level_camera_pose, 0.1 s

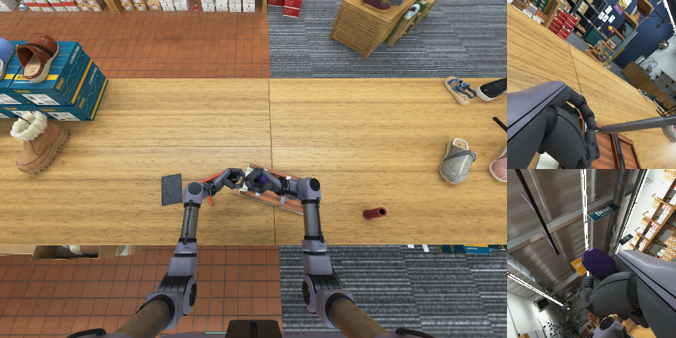R -33 571 152, -83 -20 -53, -38 -51 78, 0, tips 35 64 103, 21 39 66, 5 38 66, -11 34 63, -26 31 60. L -35 764 242, 95 27 -14, -10 -17 -98, 0, tips 15 -40 108, 21 -51 109, 5 -44 67, -12 -42 59, -27 -39 53. Base. Head 0 69. Camera 1645, 0 93 36, 100 0 0
R492643288417480447462449578000t500500500i500500500m500500500r500500500l500500500 L491691311595527486490483402000t500500500i500500500m500500500r500500500l500500500 B500500500 E500500

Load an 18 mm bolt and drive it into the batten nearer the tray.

R492643288417481447462449577000t500502499i501506492m500509491r499507489l498509487 L491691310592530475481480404000t502496499i500504498m500500499r500500499
